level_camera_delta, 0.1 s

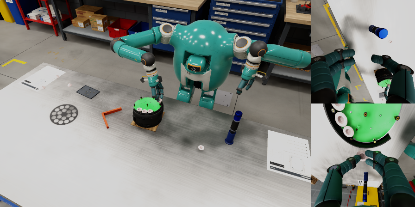R 13 811 946, 23 95 -19, 36 10 93, 10, tips 0 -14 145, 12 13 147, -12 13 147. L 433 695 859, -3 100 1, -69 -2 -73, 34, tips 0 26 130, 12 -25 130, -12 -25 130. Base. Camera 1007, 0 67 74, 100 1 0

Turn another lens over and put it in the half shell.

R485515494504476522490t500504498i500497499m500497499 L504500498499501496499t500499500i500500500m500500500 B500500500
